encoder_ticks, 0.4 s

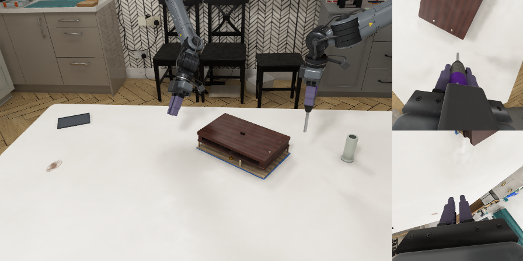R joints -18 43 -59 91 37 -20 71, 260 -268 158, 68 3 -73, 29 91 31, 14. L joints -28 49 -39 126 -35 -68 8, 104 208 256, 0 0 -100, -99 -11 0, 35. Torso joints 747. Base. Camera 1175 450 812, -70 -47 -54, -53 85 -5
1845,2539,1374,3085,2469,1816,2861,14,1725,2605,1600,3476,1655,1274,2136,35,747,0,0,2048

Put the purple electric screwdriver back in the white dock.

1845,2544,1378,3089,2465,1814,2864,14,1602,2794,1597,3507,1883,1409,2175,25,747,0,0,2048
